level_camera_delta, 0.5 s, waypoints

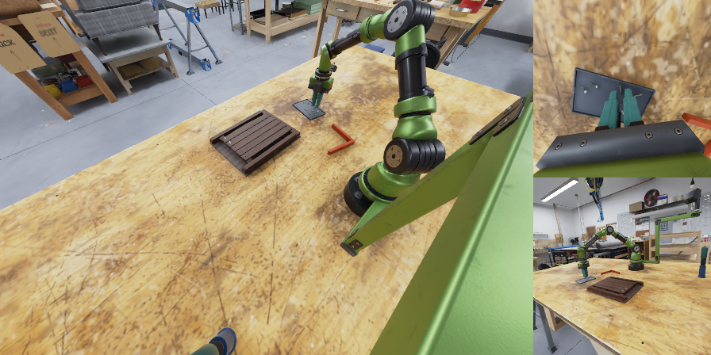R 240 502 793, 1 100 0, 85 0 -53, 12. Camera 536, 0 82 57, 100 0 0

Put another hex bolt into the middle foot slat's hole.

R497517500500505500500
